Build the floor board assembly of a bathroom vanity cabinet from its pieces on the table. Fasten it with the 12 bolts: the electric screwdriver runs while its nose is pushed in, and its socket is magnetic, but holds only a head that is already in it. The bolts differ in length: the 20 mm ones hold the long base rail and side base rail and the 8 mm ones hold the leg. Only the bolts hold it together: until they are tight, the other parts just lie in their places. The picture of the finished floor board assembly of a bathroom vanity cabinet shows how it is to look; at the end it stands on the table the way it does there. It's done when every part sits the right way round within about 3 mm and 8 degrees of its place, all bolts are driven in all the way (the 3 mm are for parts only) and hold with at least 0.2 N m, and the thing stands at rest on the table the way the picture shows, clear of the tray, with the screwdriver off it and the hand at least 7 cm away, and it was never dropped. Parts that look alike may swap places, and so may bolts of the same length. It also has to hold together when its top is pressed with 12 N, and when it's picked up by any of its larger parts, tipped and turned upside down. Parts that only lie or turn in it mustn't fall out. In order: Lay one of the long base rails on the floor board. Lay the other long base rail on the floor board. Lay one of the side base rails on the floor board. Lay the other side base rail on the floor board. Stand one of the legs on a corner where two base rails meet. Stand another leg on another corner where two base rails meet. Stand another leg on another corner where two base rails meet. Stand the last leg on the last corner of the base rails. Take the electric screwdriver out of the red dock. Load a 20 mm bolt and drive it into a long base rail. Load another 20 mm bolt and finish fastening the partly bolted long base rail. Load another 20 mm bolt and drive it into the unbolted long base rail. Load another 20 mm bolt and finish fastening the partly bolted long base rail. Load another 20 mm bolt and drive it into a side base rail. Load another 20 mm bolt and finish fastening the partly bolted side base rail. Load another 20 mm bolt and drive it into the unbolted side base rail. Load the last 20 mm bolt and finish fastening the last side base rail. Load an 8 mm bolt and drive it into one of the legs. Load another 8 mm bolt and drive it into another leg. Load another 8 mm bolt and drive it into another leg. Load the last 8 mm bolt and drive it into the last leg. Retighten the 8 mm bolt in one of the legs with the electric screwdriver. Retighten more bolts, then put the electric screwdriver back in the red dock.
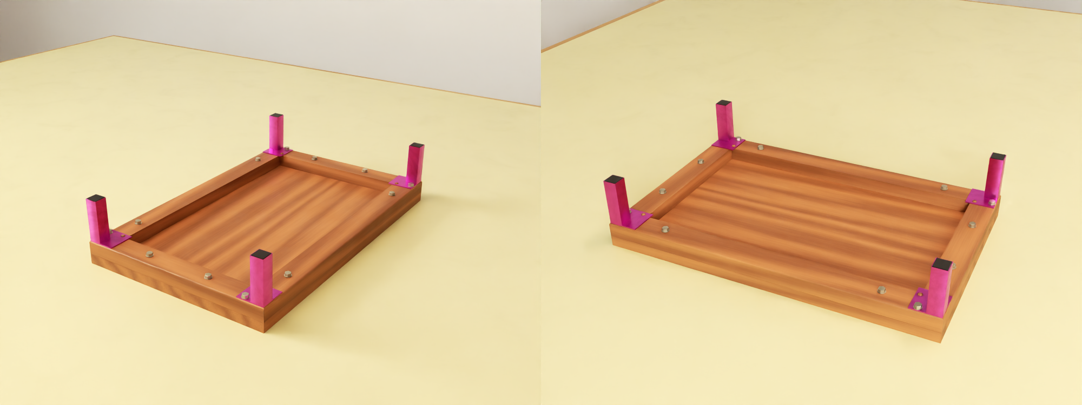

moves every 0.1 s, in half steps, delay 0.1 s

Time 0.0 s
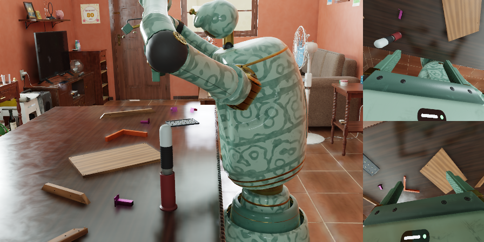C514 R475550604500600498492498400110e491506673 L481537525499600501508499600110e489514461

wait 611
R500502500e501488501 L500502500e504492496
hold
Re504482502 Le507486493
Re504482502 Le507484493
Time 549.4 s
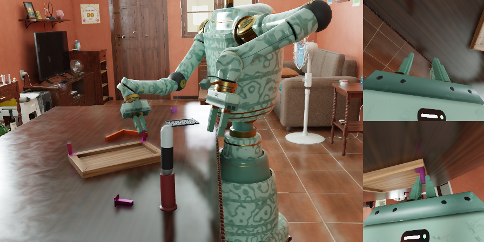C514 R456605613533573440588499548012e491567697 L522582527475596489457499590050e598497541

R500512500
R500498500500500500500
hold
hold
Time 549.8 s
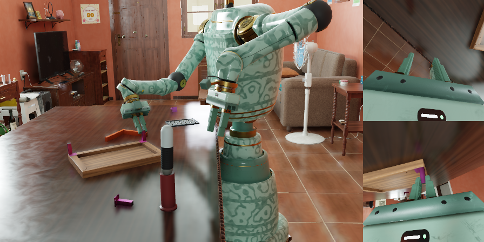C514 R456606614534573440588499548012e491567697 L522582527475596489457499590050e598497541

hold
hold
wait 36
R500500500501500501515
hold
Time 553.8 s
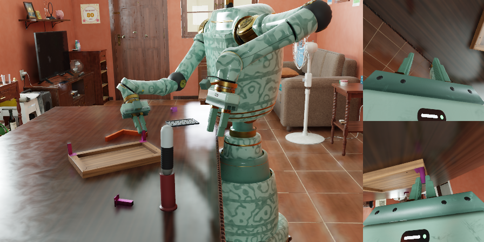C514 R456606613534573440588499548012e491567697 L522582527475596489457499590050e598497541

hold
hold
R501498501
R501492501
R501482501500500500507
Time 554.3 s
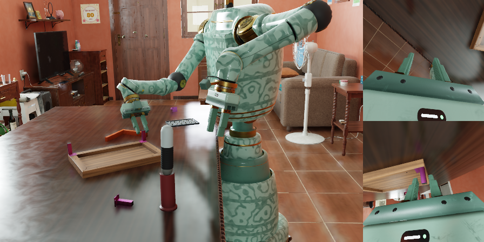C514 R456606613533573440588499548027e491567697 L522582527475596489457499590050e598497541

R500466500
R500454500500500500512
R501444501
R501448501500500500504
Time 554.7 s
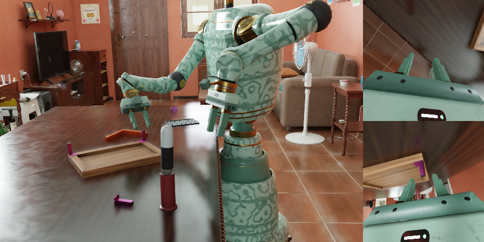C514 R456599613533573440588500548046e490567697 L522582527475596489457499590050e598497541

R501464499
R500480500
hold
hold
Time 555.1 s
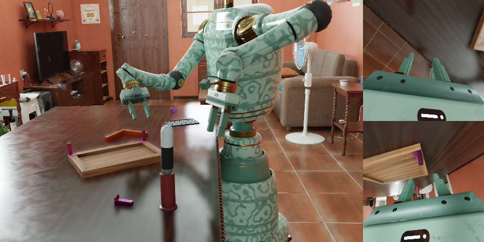C514 R456591613533573441588500548050e488565697 L522582527475596489457499590050e598497541

hold
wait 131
R502500509502504496500
R505500517505508493500
R507502537506518489500
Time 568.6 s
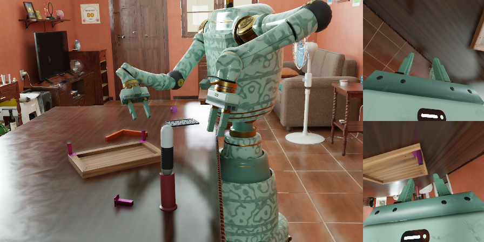C514 R456591614533573441588498547050e488566698 L522582527475596489457499590050e598497541

R509504557509528483503
R509504575514536477500
R512504590515542472495e521536570
R516506597516546470500
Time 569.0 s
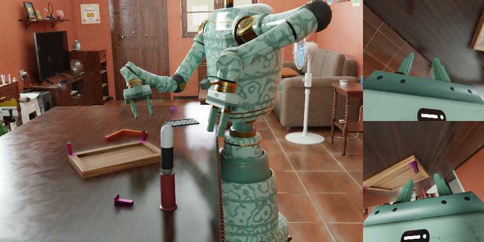C514 R457592626530574440595484529053e491572708 L522582527475596489457499590050e598497541

R518506600516548467496
R518506597514548468500e527524586
R516508597513548467500
R516508597511548465500
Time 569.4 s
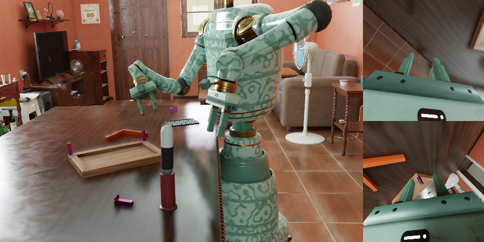C514 R461593647525575438592462491047e497579726 L522582527475596489457499590050e598497541

R517508596510548466500e536506589
R517508596509546465503
R517508596509546465500e543496585
R517508596507548464495
